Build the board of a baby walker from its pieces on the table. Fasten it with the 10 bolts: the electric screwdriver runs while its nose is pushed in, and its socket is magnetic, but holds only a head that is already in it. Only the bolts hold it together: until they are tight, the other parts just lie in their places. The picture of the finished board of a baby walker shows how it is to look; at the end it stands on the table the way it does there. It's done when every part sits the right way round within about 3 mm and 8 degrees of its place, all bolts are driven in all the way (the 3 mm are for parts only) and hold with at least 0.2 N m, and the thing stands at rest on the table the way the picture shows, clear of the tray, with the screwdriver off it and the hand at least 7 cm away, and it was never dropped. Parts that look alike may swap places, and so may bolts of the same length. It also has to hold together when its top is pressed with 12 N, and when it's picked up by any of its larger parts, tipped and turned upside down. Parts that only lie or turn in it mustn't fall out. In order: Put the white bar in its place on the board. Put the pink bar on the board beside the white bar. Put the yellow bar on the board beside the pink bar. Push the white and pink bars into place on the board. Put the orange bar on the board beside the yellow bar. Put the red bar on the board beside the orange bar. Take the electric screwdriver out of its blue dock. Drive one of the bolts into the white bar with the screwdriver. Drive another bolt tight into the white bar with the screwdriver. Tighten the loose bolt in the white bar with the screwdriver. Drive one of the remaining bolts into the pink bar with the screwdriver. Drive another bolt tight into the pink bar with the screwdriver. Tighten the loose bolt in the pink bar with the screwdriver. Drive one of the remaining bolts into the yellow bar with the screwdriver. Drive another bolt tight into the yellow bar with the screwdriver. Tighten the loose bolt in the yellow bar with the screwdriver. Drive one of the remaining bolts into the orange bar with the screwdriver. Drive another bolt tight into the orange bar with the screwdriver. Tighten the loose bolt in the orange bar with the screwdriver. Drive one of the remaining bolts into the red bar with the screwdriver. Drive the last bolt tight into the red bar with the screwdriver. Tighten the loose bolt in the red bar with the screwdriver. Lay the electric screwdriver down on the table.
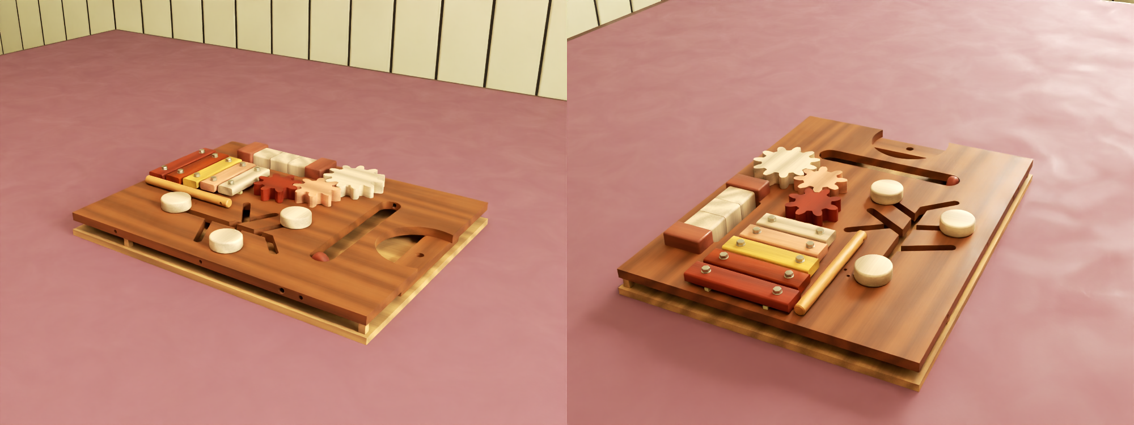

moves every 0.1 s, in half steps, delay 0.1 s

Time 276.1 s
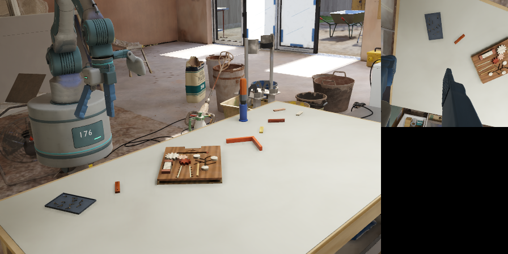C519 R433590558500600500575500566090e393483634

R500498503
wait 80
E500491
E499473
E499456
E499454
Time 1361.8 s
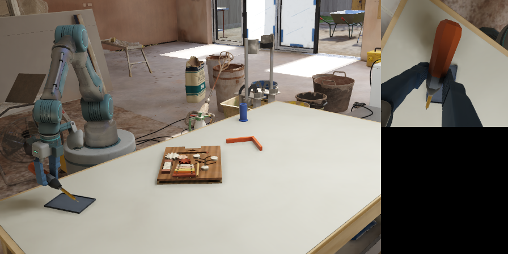C519 R374649575486599506553502585033e386539653

R563432517501478530500
R568444519502478530500
R573458520503478531500
R577462521502478532500
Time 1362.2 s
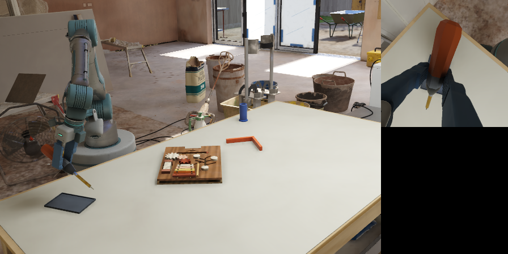C519 R387637578464593504537511592033e395535660

R583466524502478529500
R585470525502478529500
R584474522504478530500
R586474521502478530500
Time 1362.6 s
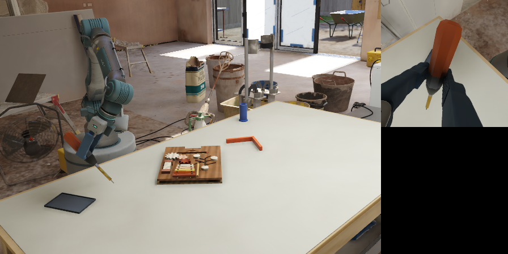C519 R407630583441581496515516598033e409536663

R589474522501478530500
R592476525502480530500
R594478524503480530500
R595478524503478530500
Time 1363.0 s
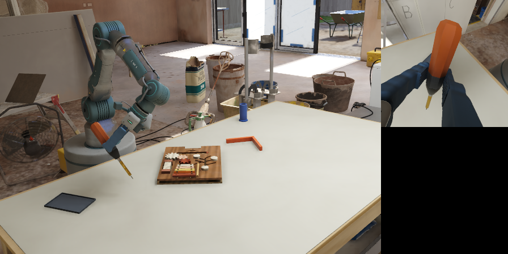C519 R427626587426566487496516599033e423540664

R594480525502478530500
R595482528501478530500
R598484530501478530500
R601486531502478531500
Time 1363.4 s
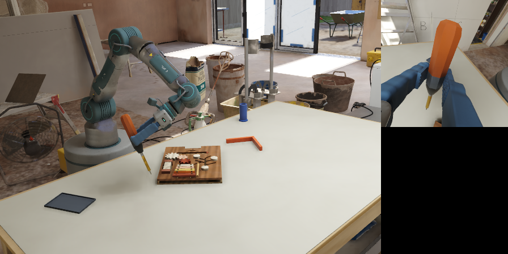C519 R445623592417550476479512597033e434545665

R600488530503478529500
R598488529501480529500
R584496525501482525500
R564506518501484522500
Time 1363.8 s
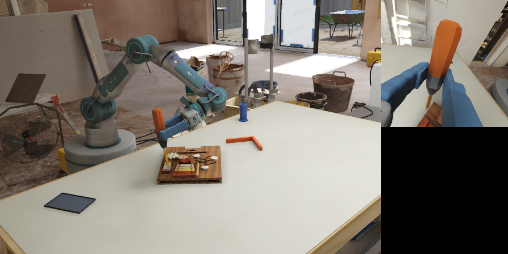C519 R469621599413531462461502592033e454557668

R535510510501490513500
R509508504
R496504500
R494504499498500499500
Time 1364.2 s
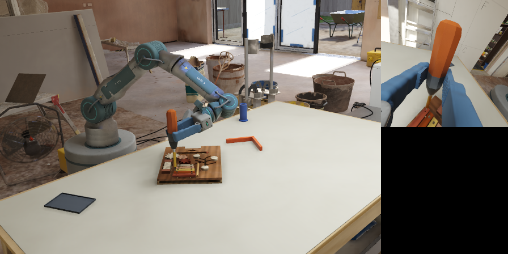C519 R474623601413525458456499590033e458561669

R498502499
R498502499
R497500501
R497500501
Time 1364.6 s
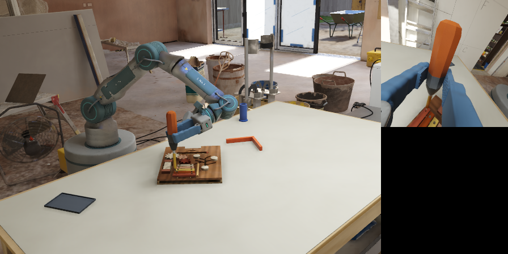C519 R474625600413525458456500590033e458562669

R497500501
hold
hold
hold
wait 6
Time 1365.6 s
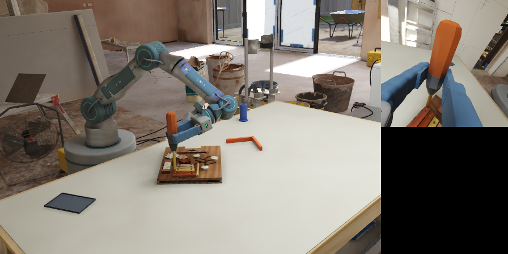C519 R474625600413525458456500590033e458562669

hold
hold
hold
hold
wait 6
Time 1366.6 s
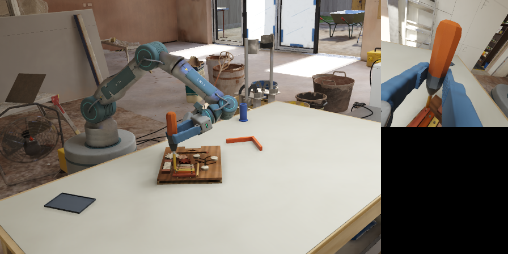C519 R474625600413525458456500590033e458562669

hold
hold
hold
hold
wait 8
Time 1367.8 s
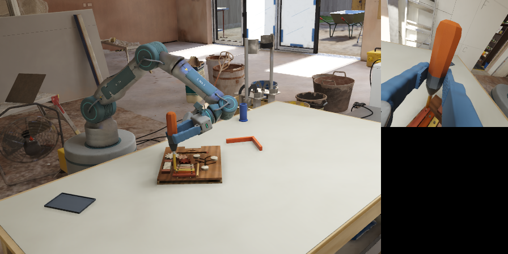C519 R474625600413525458456500590033e458562669

hold
hold
hold
hold
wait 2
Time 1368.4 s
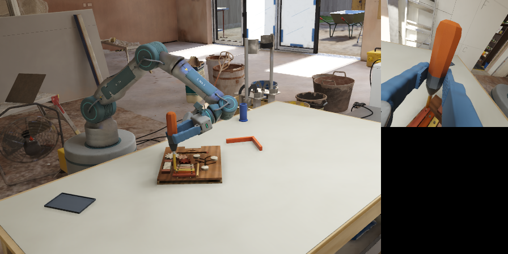C519 R474625600413525458456500590033e458562669

hold
hold
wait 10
R497498501
R499500502
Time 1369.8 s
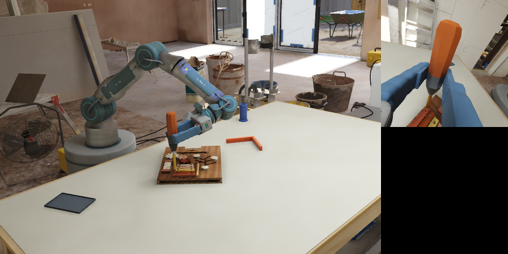C519 R474625600413525458456500590033e458562669

R500500500
R500500500
R499500502
R499500502
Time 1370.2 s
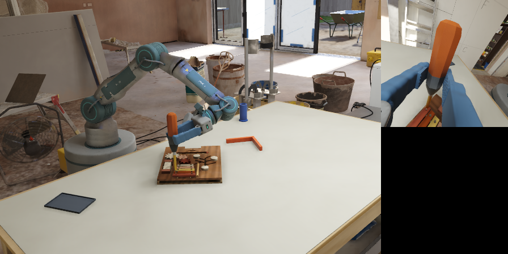C519 R474626600413525458456500590033e459563669

R497500501
R497500501
hold
R497498501
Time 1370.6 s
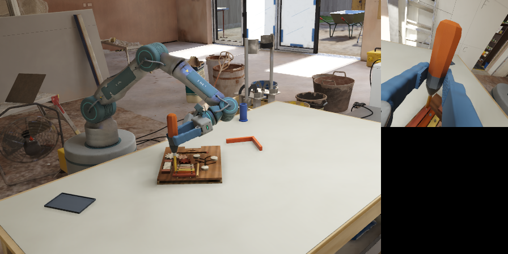C519 R474627601413525458456500590033e459563669

R498498499
R498500499
hold
R497498501
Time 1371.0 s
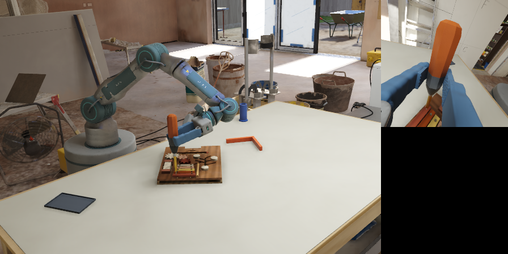C519 R474628600413525458456500590033e459563668

R497498501
R497500501
R497500501
R497500501
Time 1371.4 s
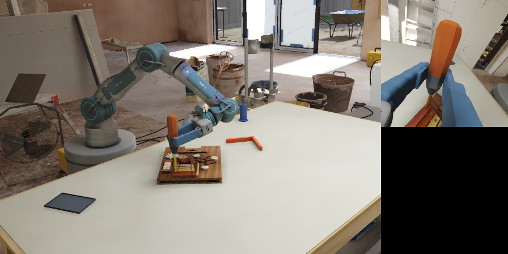C519 R474628601413525458456500590033e459564668

R497500501
R497500501
hold
R497498501
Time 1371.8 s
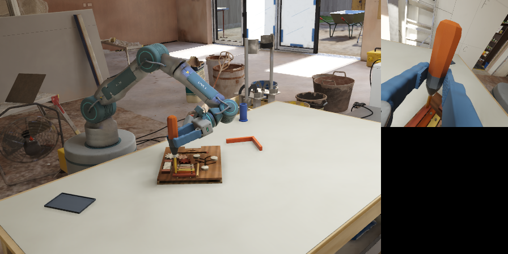C519 R474629601413525458456500590033e460564668

R497498501
R497500501
hold
hold
R498498499
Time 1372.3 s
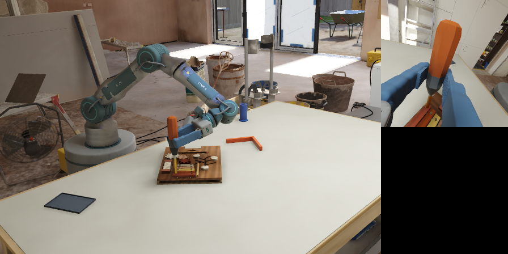C519 R474629601413525458456500590033e460564668

R498500499
R497496501
hold
hold
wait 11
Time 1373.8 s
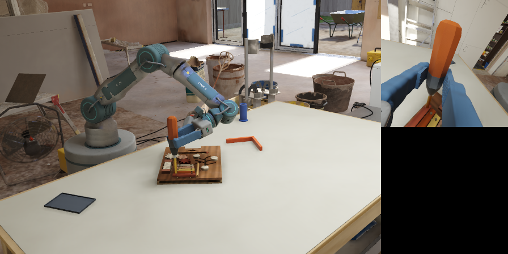C519 R474629601413525458456500590033e460564668

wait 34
R497498501
R496498500
hold
R496500498
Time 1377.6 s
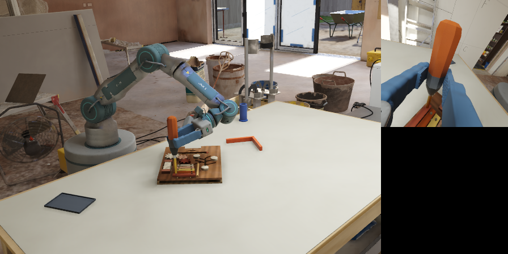C519 R474629601413525458456500590033e460564668

R499498497
R501498498
R500498500500500500500
R499498502
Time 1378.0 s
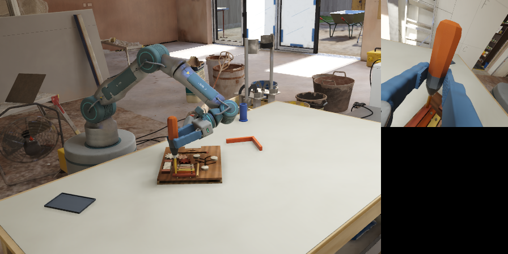C519 R474629600413525458457499590033e460565668

R498498504
hold
R496496503
R495496502
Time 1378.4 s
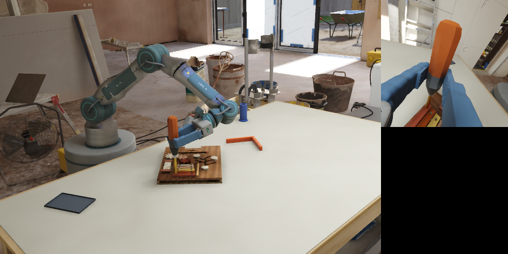C519 R474629601413525458456500590033e460564668

hold
R496496500
R496496498
hold
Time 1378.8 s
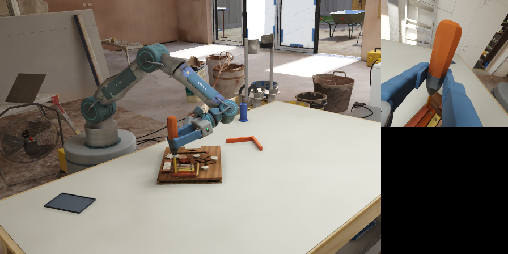C519 R474629601413525458456500590033e460564668

R498498499
hold
R499498502
hold
hold
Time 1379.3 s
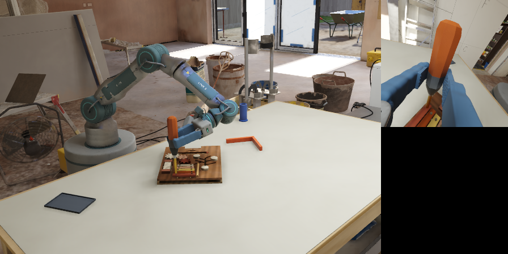C519 R474629601413525458457500590033e460564668

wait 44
R497500501
hold
R497502501
hold
hold
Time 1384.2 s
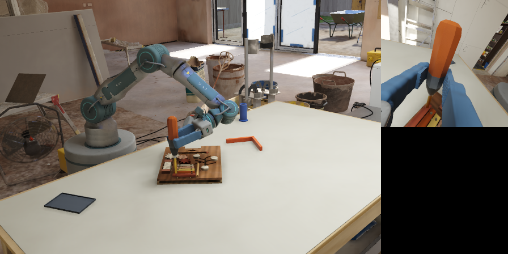C519 R474630601413525458456500590033e460564668

R497502501
hold
hold
hold
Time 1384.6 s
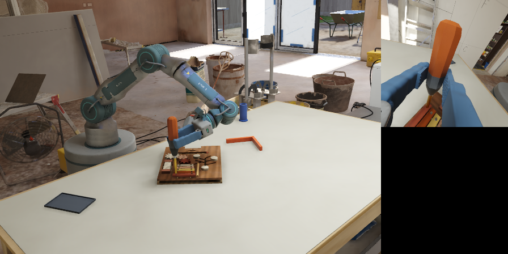C519 R474630601413525458456500590033e460565668

R498502499
hold
R497502501
hold
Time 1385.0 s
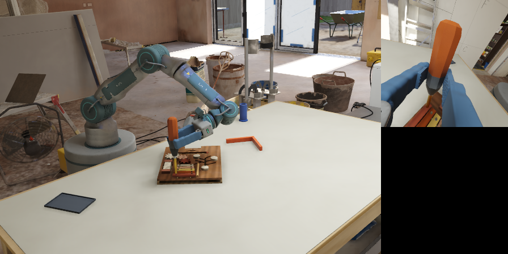C519 R474630601413525458457500590033e460565668

R497502501
hold
hold
hold
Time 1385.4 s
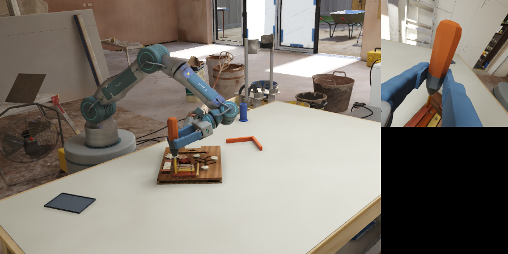C519 R474630601413525458457500590033e460565668

hold
R497502501
hold
hold
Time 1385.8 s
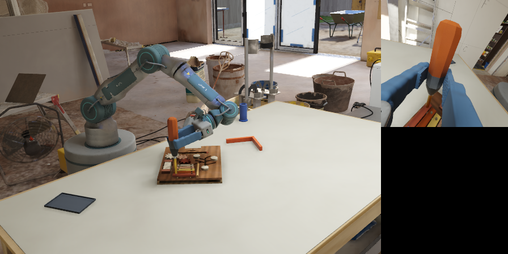C519 R474630601413525458456500590033e460565668

R498502499
hold
hold
R497502501
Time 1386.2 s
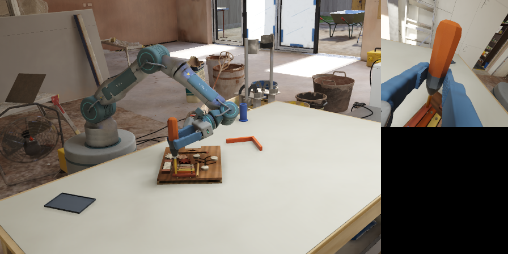C519 R474631601413525458457500590033e460565668

hold
hold
hold
hold
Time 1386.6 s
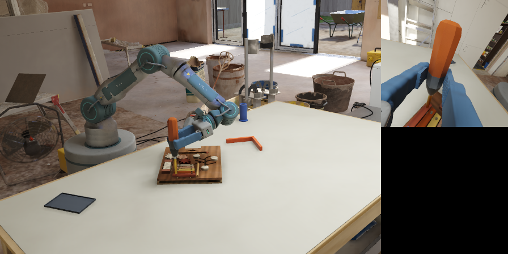C519 R474631601413525458457500590033e460565668

hold
hold
hold
hold
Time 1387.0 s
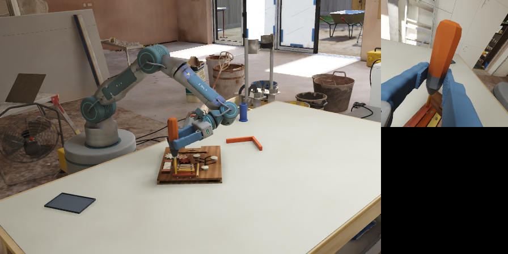C519 R474631601413525458457500590033e461565668

hold
R496502500
hold
hold
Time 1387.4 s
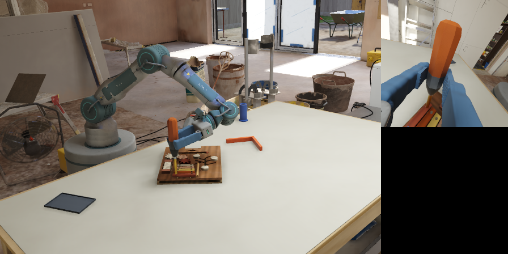C519 R474631601413525458456500590033e460565668

hold
R497502501
hold
hold
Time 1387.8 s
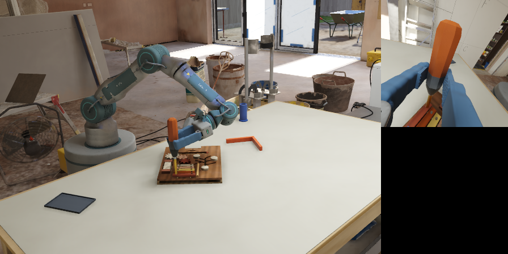C519 R474631601413525458456500590033e460565668

hold
R497502501
hold
hold
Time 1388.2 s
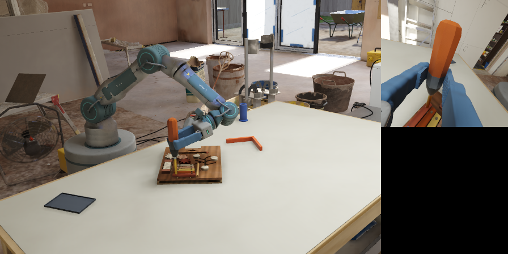C519 R474631601413525458456500590033e461565668

hold
R498502499
hold
hold
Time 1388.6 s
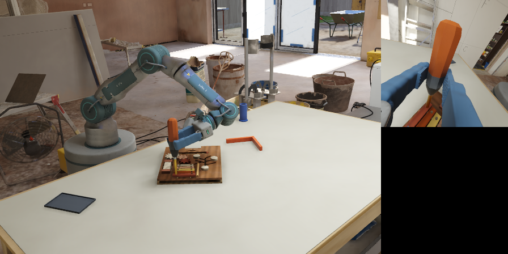C519 R474631601413525458457500590033e461565668

R496502500
hold
hold
hold
